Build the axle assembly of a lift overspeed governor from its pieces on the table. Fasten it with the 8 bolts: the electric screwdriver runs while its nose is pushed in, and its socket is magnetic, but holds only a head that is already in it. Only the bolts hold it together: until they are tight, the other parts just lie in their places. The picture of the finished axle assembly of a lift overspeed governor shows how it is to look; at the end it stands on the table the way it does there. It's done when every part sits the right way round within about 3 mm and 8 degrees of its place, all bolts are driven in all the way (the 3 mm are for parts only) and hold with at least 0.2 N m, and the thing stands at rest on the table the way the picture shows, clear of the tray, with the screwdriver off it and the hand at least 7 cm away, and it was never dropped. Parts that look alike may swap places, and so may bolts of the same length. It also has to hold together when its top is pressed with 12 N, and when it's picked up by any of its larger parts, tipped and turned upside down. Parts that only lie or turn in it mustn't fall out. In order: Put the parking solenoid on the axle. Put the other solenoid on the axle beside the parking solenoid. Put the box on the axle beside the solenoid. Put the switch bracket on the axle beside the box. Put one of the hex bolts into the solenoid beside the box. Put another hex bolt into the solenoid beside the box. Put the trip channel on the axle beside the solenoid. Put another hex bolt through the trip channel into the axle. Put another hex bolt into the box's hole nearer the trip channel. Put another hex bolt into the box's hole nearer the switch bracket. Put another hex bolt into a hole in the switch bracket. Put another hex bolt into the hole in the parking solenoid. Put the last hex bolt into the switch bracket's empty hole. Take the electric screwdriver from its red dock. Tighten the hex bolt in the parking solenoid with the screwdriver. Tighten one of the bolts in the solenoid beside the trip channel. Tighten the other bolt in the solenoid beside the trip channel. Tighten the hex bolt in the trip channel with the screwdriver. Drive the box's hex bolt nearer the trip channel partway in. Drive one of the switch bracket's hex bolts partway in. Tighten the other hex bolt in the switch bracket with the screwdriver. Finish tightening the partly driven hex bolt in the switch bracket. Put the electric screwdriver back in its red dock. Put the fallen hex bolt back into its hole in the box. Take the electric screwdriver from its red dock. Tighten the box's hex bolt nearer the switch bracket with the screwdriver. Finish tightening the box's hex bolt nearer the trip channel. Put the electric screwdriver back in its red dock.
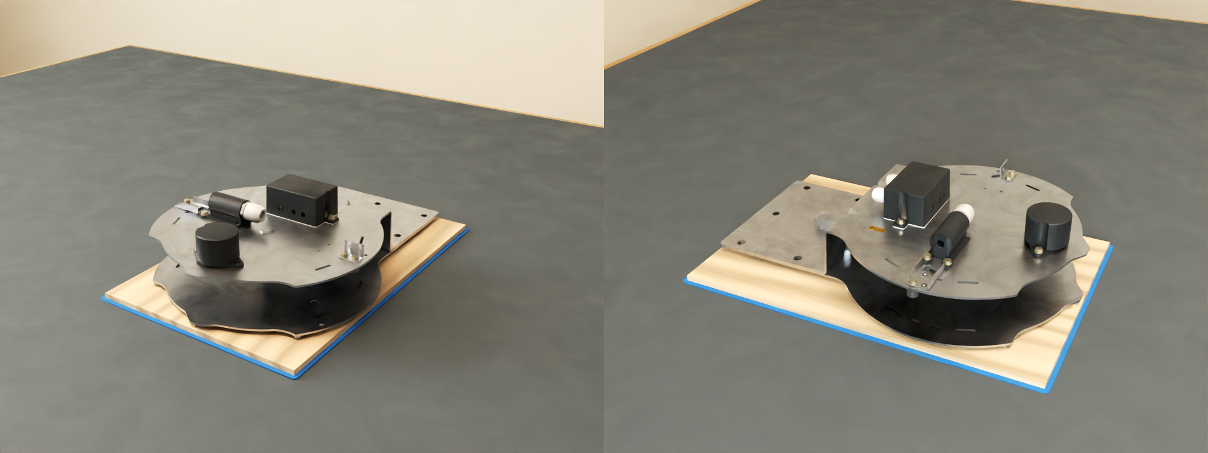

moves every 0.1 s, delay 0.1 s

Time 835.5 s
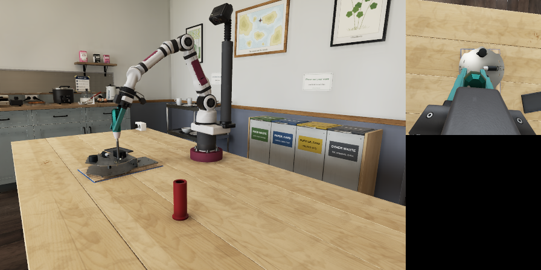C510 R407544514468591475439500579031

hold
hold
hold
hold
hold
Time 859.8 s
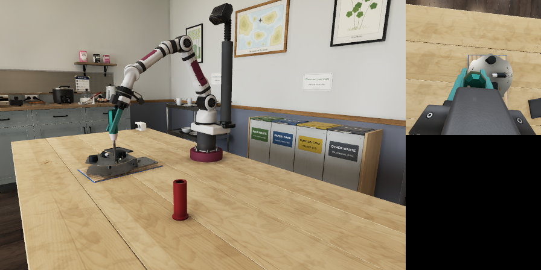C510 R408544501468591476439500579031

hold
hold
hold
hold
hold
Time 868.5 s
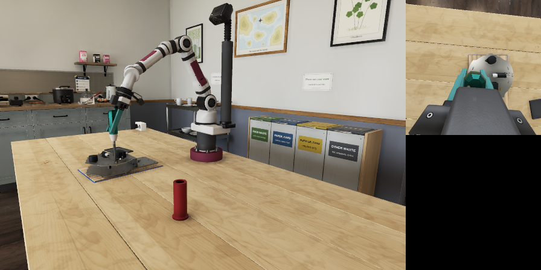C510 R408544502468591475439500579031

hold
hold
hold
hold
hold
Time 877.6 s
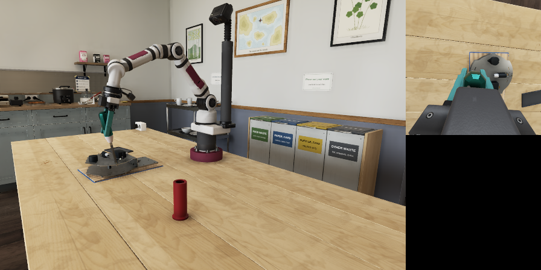C510 R405545493479597494439491579031

R500502501501500500500
hold
hold
hold
hold
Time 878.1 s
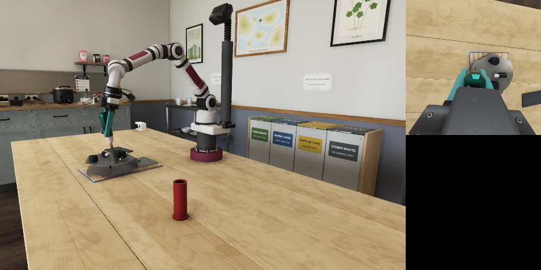C510 R406545493478597494439491579031

R500500501
R500499501
R500498500
hold
R500498500
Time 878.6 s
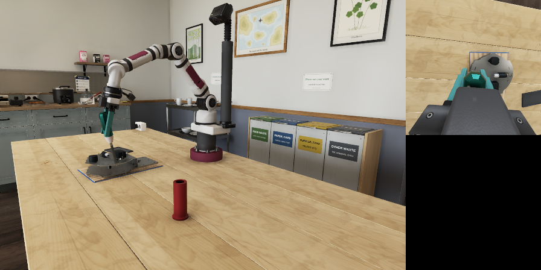C510 R406545493479598494439491579031

R501498501499500501500
R503497505496500502500
R505496508493500504500
R507496510491500505500
R507496511491500505500
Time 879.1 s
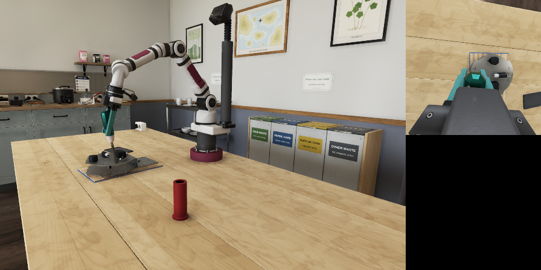C510 R407544495475596489439493579031

R506497512492500504500
R505497511493500504500
R504498506496500502500
hold
R500500501
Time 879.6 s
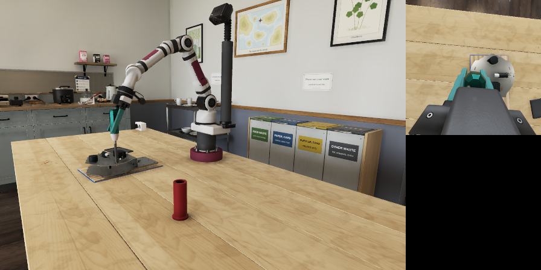C510 R409543500467591475439500579031

hold
hold
hold
hold
hold
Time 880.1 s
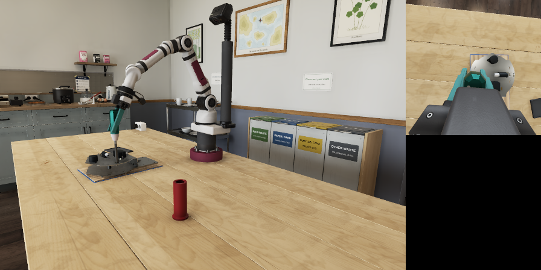C510 R409543500468591475439500579031

hold
hold
hold
hold
hold
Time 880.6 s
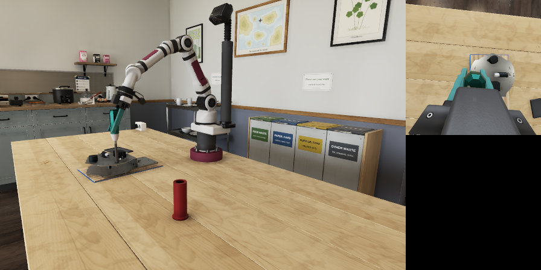C510 R409543500468591475439500579031

R500499499
R499499498
hold
R500499500
hold
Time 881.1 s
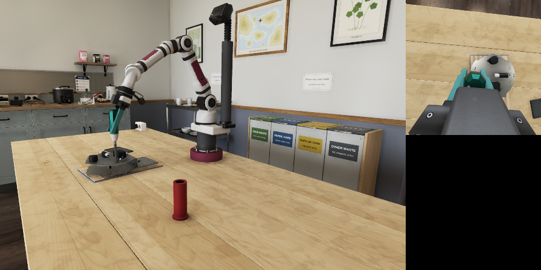C510 R409543499468591476439500579031

hold
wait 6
R500500500
R500501500
R500502500
hold
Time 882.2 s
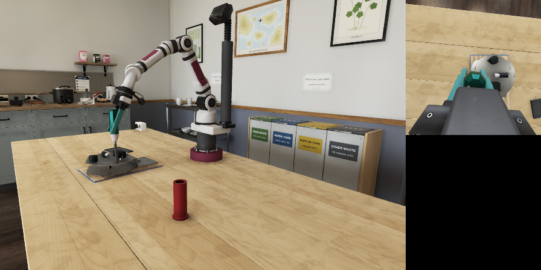C510 R409544500468591476439500579031

R499503500
R499505500
hold
hold
hold
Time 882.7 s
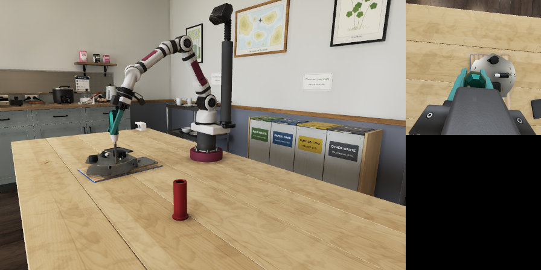C510 R409544499468592476439500579031

hold
hold
hold
R500503500
hold
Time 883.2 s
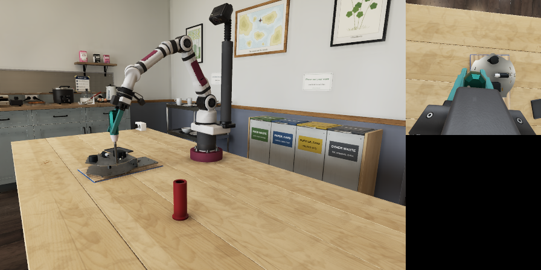C510 R409544499468592476439500579031

R500503500
hold
R499503500
hold
R500503500
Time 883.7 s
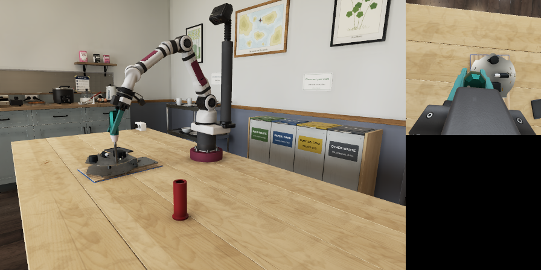C510 R409544499468592476439500579031

R500504500
hold
hold
hold
hold
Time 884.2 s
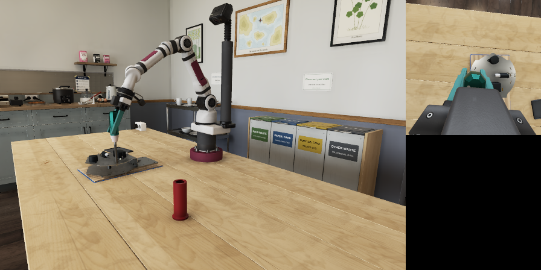C510 R409545499468592476439500579031

hold
hold
hold
hold
hold
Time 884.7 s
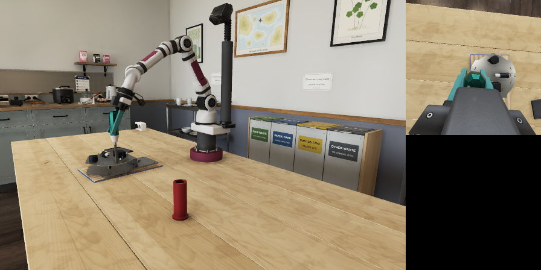C510 R409545499468592476439500579031

hold
hold
hold
R499503499
R499504499
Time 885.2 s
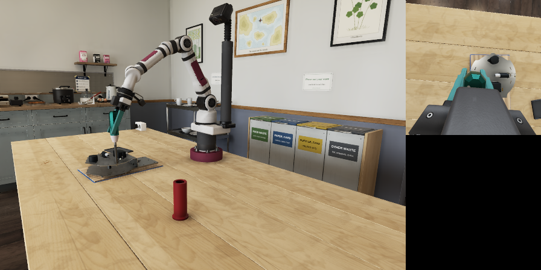C510 R409545499468592476439500579031

hold
R500504500
hold
hold
R499503500
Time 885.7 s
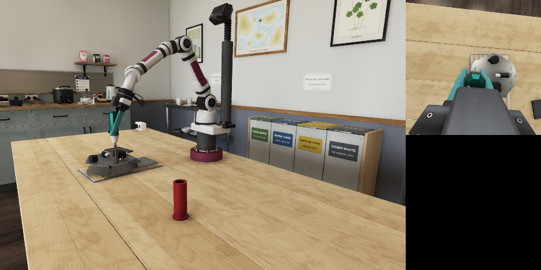C510 R409545499468592476439500579031

hold
hold
hold
hold
hold
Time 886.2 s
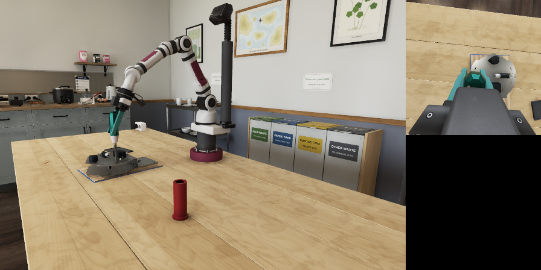C510 R409545499468592475439500579031

hold
hold
hold
hold
hold
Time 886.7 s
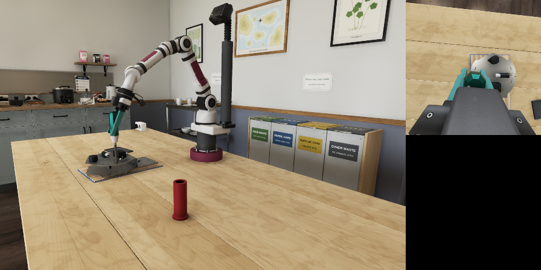C510 R409545499468592476439500579031

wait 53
R500502500
R500498500
R500493500
R500489500
R498487501
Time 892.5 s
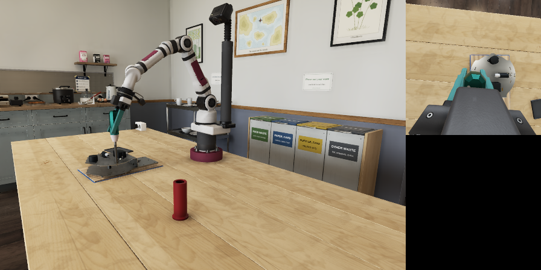C510 R409544499468591476439500579031

R496492504
R495497505
R496500503
R499502501
R500502501
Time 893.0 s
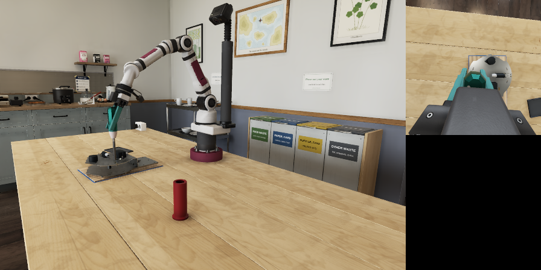C510 R407541501468591476439500579031

hold
R500499500
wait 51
R500500501
R500502501
R501503501
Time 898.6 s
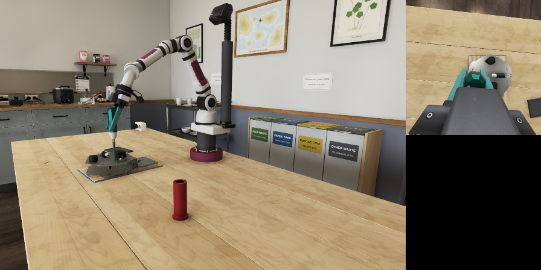C510 R407542501468591476439500579031

R501503501
R500502500
R500501500
R500501500
R500502500
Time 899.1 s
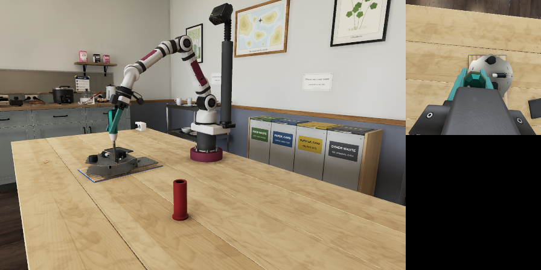C510 R407544501468591476439500579031

R500502500
R500504500
R500503500
R500504500
hold
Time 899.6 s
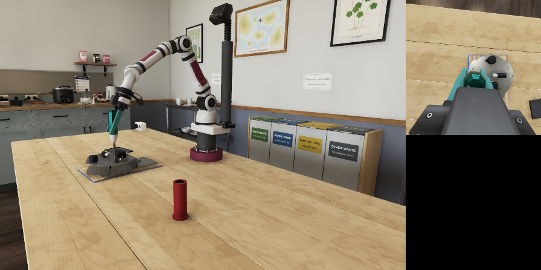C510 R408545501468591476439500579031

hold
R500503500
hold
hold
R500504500
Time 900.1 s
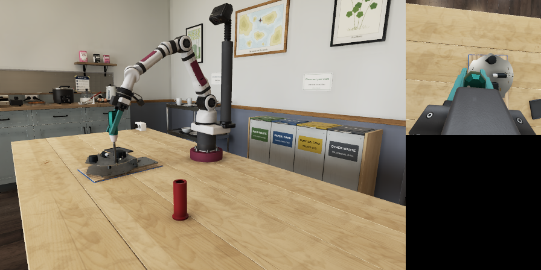C510 R408545501468591476439500579031

hold
hold
hold
hold
hold
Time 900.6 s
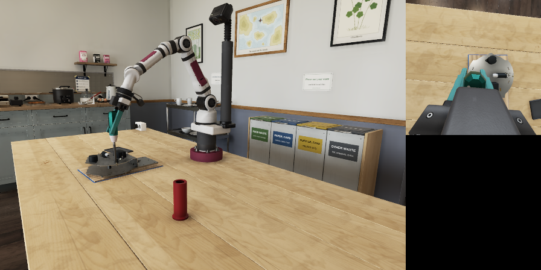C510 R408545501468591476439500579031

R499504500
hold
hold
R500503501
hold
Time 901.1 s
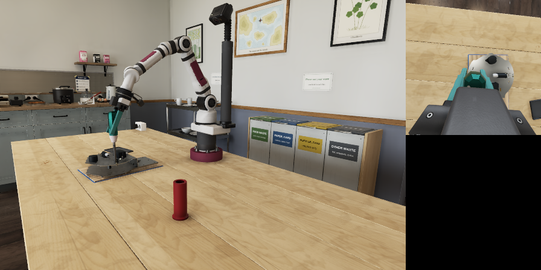C510 R407545501468592476439500579031

hold
hold
hold
hold
hold
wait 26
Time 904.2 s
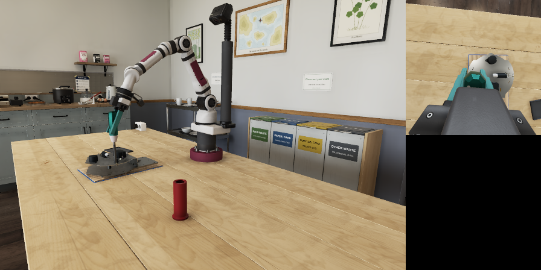C510 R408545501468591475439500579031

hold
hold
hold
hold
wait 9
R500500500
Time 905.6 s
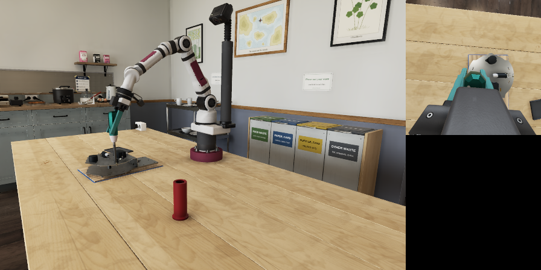C510 R408545501468591475439500579031

R500494500
R500487499500499501500
R500479498500498500500
R507475490500496500500
R517477479500493500500
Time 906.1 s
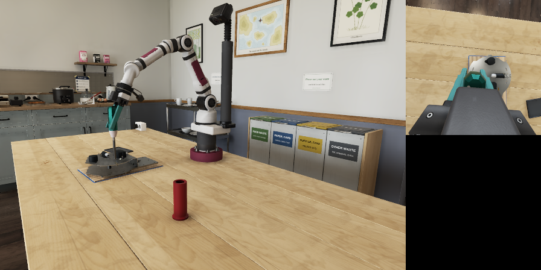C510 R408539501468591475438500578031

R527479470500491500500
R532483465499490500500
R536486462499490500500
R538489460499491499500
R538491459500491499500
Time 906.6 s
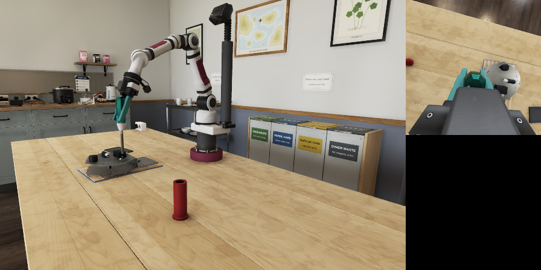C510 R423530484472591470426499567031

R537493458500491500500
R537494458499492500500
R538495459499492499500
R538495460499492499500
R537497460499492499500
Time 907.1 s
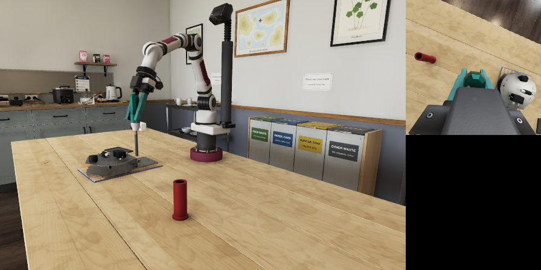C510 R443527462477592467417499556031

R535497460499492500500
R535497460499492500500
R536498460499492500500
R537498460499492499500
R538498460499491499500
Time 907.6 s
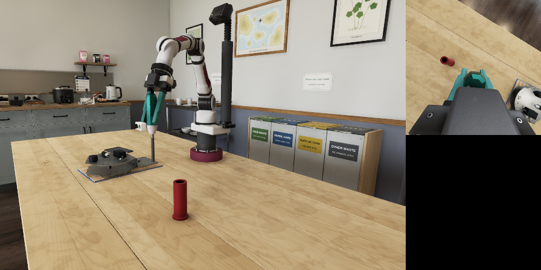C510 R462526442481592464410499544031

R538497460499490500500
R536498461498490500500
R535501462498490500500
R528505469499491499500
R518510480499492499500
